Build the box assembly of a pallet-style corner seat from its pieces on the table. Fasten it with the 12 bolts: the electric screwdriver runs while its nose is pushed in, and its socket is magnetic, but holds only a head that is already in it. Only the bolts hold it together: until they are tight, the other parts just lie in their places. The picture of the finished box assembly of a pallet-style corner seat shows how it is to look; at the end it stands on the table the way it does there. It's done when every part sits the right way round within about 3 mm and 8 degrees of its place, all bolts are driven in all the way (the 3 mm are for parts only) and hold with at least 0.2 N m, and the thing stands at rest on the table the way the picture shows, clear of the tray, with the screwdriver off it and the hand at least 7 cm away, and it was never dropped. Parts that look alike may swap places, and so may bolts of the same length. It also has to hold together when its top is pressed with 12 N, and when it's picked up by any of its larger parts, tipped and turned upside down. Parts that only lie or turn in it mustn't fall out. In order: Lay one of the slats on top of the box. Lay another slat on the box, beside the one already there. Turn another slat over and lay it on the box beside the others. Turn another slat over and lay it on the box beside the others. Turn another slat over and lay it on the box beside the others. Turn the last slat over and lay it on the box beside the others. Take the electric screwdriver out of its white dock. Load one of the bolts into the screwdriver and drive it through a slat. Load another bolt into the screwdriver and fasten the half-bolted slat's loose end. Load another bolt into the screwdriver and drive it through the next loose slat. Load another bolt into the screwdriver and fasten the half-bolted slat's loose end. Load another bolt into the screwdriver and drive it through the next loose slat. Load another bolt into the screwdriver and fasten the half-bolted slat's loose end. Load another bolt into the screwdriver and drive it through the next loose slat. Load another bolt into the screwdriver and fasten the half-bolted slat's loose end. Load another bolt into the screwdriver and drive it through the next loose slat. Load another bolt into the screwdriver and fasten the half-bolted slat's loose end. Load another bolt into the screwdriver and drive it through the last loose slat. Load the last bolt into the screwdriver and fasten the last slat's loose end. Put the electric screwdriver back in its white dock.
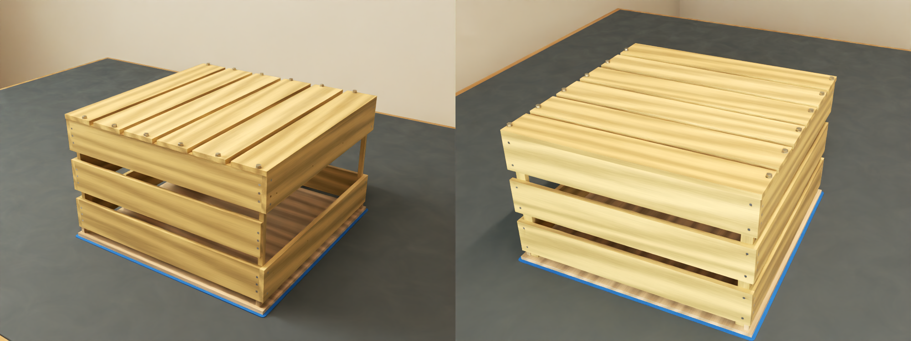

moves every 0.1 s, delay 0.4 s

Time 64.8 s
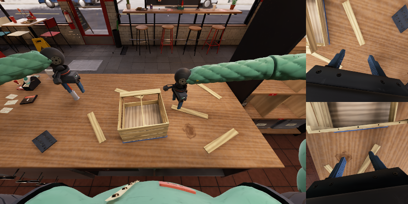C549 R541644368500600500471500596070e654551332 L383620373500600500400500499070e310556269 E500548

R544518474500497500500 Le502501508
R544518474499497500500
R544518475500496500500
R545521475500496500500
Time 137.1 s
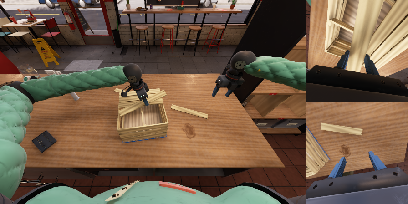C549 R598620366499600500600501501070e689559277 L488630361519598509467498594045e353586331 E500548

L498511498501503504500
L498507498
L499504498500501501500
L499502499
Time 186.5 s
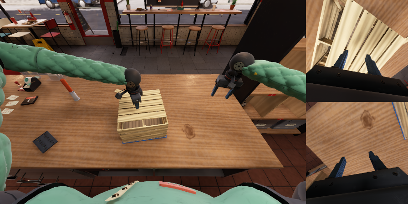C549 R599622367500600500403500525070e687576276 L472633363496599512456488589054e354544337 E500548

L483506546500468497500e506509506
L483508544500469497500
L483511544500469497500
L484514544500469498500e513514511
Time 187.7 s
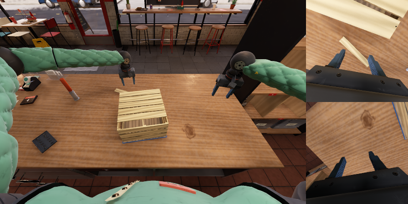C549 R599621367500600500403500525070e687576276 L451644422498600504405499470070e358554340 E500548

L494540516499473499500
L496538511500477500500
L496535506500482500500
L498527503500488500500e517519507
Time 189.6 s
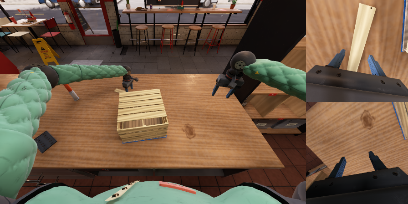C549 R599620367500600500403500525070e687575276 L443682443499600499464499407070e374575348 E500548

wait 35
L499500499500500499487
L499504499
L499510498
L500515499
R497498499 L499518500
R493498500500500502500 L499516499
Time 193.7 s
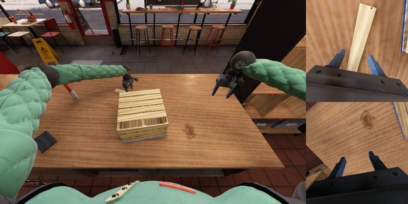C549 R599620367500600500403500525070e687575276 L443682443499600499465499406070e374576348 E500548

R489497501500499504500 L499512498
R486496501500499506500 L499506499
R483496501501499508500 L499503499501500500460
R478495502501498510500 L499501499501500500460
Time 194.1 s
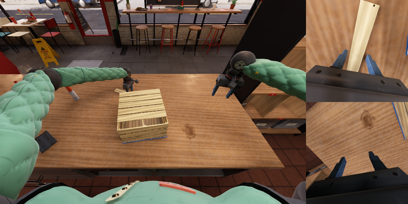C549 R599620367500600500403500525070e687576276 L443688443500600499465499406057e376580348 E500548

R473493503500498512496 L499499499500500500460
R469492503500498513500 L499499499500500500490
R466492504501497515500 L500499499500500500490
R465492505501497516500 L499498499500500500490
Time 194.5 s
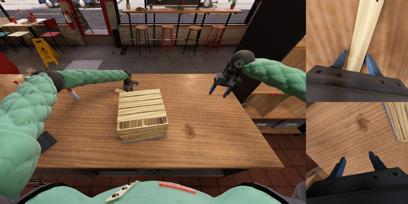C549 R593620368491600500403491524070e687577277 L443692443500600499465499406057e376582348 E500548

R463491506501498517500 L499496499
R463491505501498516500 L500491498500501499500
R462490505502498517500 L500482498500502498500
R462489505502498517500 L501471498501503496500e496491499
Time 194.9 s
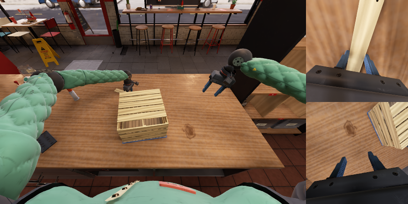C549 R581617369472596500406473520066e685580280 L443693443500600499465499406045e377582348 E500548

R463490504502497516500 L502461497501505492500
R463489504502497516500 L504452495501508488500
R463490504502498517500 L506448492501511485500e479491489
R464490505502499517500 L508445491502513483500
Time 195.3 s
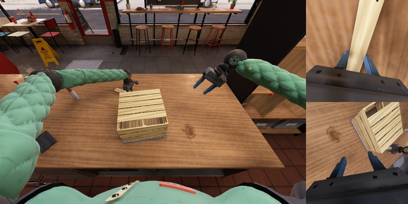C549 R565614372450586500415450517066e682586284 L444689442501600499463500407045e375581347 E500548

R465490505502499517500 L510444489503514482500
R464489505502498517500 L512444486504514481500e478500484
R464489505503498517500e481527515 L513446483505513480500
R464489505503499517500 L514447480506513480500
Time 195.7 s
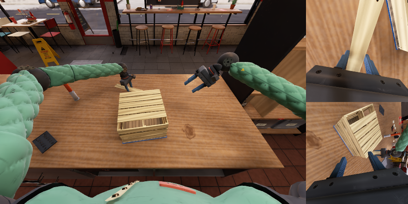C549 R550610374430572499429431512066e678594288 L446671440517599500454508412045e365575342 E500548

R465489505503499516500 L516450477507512481500
R464490505503499516500 L518452473508512480500
R466489505503499516500 L520454471509512480500e485512483
R467490504502499516500 L521457468509511481500
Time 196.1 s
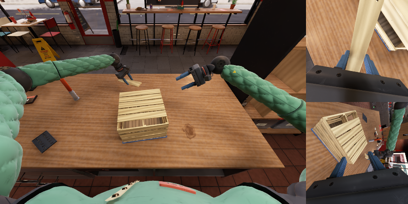C549 R535606377415552499448415508066e672603292 L451647435542591501442528424045e353571334 E500548

R469490503502500516500 L522459465510510481500
R471491502502500514500 L523462463511509480500
R473492502502500512500 L525464460512509480500
R476492502502500510500 L525468459512508480500e493523484
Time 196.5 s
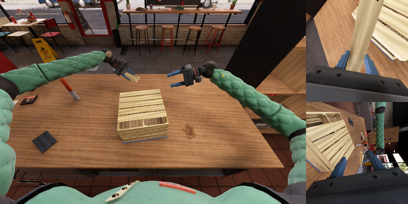C549 R521602380405531499469405504066e663617297 L459628425566575501441553439045e344575324 E500548

R478494502502500508500 L527472456513507480500
R483495501501500506500 L527476456513506481500
R487496500501500504500 L529480455513505481500
R491497499501500503500 L529483455513504480500
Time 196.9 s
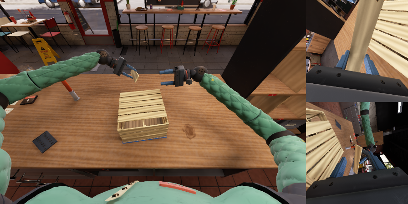C549 R508599381401511499489401502066e652630299 L469612410584555502451576457045e337581315 E500548

R494498499 L527486455513504481500e506544483
R496498499 L524490459512503483500
R497498500 L519493468510501487500
L514496477507501490500
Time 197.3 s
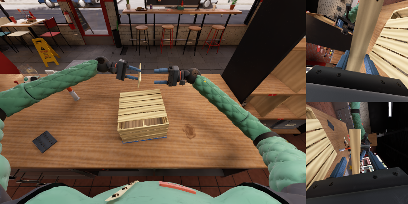C549 R500597382400502499498400500066e643638302 L480601392596529502472593478045e334592306 E500548

L509497486504501494500
L504499493
hold
hold
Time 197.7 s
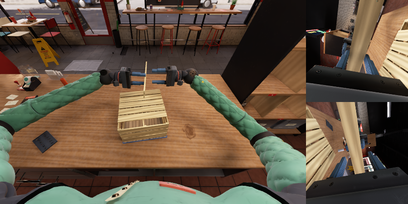C549 R498596382400500499500400500066e641639303 L490597376600506502494600496045e335608299 E500548

hold
hold
hold
hold
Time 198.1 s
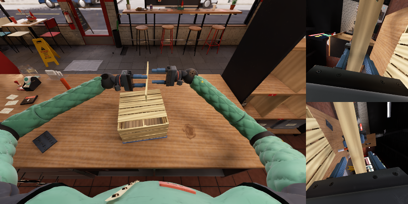C549 R497597382400500499500400500066e641639303 L492597372600500501500600499045e337613297 E500548

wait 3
R500499498500500500491
R498499499
R496499499
R492499500500501501500
R488500500e490503508
R488500499
R491498500
R494498499 L501498498
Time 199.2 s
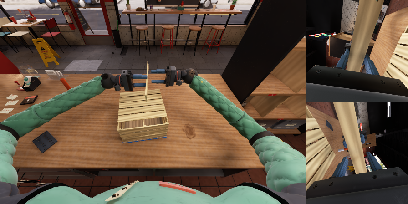C549 R497597383400501499499400500057e640639304 L492597372600500501500600499045e337613297 E500548

R496498499
hold
hold
R501499498500500500460
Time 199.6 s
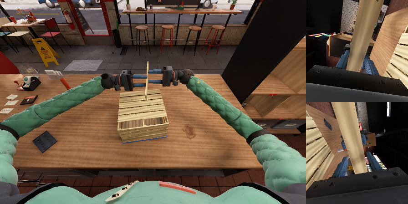C549 R492597383400500500500400500057e638639306 L492597372600500501500600499045e337613297 E500548

R501499498500500500460
R501498499500500500460
R501498499500500500490
R501499499500500500490
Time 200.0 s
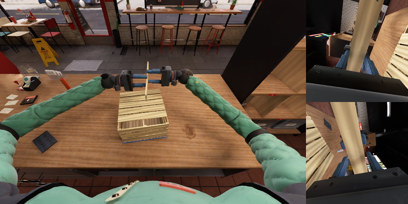C549 R490597383400500500500400500057e637639307 L492596372600500501500600499045e337613297 E500548

R501499499500500500490
hold
hold
hold
hold
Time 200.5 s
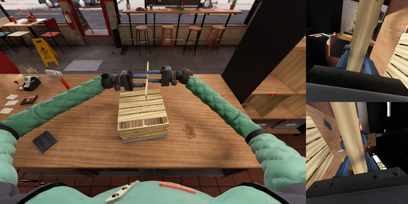C549 R490597383400500499500400500045e637639307 L492597372600500501500600499045e337613297 E500548

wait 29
L501498499500500500514
hold
hold
hold
L497499499
L482499499e493499490
R501499498 L467500499
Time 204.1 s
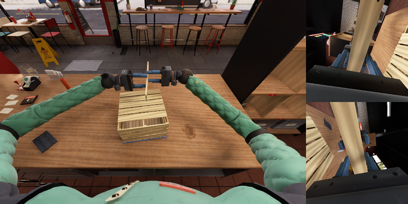C549 R490597383400500499500400500045e637639307 L492596372600500501500600499059e337613297 E500548

L460499498
L463499497e491506476
L475497498
R501499499499500500500 L485497498500500501500
R501500496497500498500 L484497498500500505500
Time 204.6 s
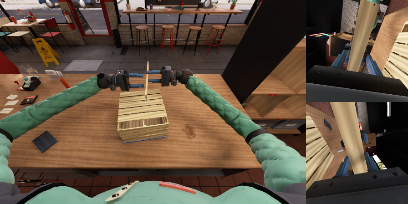C549 R490597383400500499500400500045e637639306 L484597372600500501500600499059e333612291 E500548

R501503491495500494500 L476499496500500510511
R499506484491501489500 L467503494500500516500
R497510478486503484500 L460507493500500521500
R498513473483505480500 L458511493500500525500
